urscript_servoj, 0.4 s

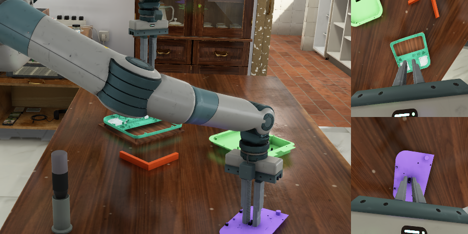R joints 70 33 -91 66 -105 71 -19, 722 -304 19, 5 -4 -100, 81 -58 7, 15. L joints 87 66 -91 130 -94 88 4, 455 330 231, 0 0 -100, -87 -50 0, 17. Torso joints 763. Base. Camera 468 -1370 654, 5 94 -33, 100 -4 4
servoj([1.2211, 0.5800, -1.5913, 1.1477, -1.8269, 1.2395, -0.3297]) # right
rq_move(224) # right
servoj([1.5106, 1.1568, -1.5819, 2.2741, -1.6401, 1.5316, 0.0703]) # left
rq_move(222) # left
set_torso([0.763])
set_base([0.000, 0.000, 0.0000])

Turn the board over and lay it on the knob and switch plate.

servoj([1.2218, 0.5797, -1.5915, 1.1469, -1.8263, 1.2412, -0.3303]) # right
rq_move(254) # right
set_base([0.000, 0.000, -0.0001])
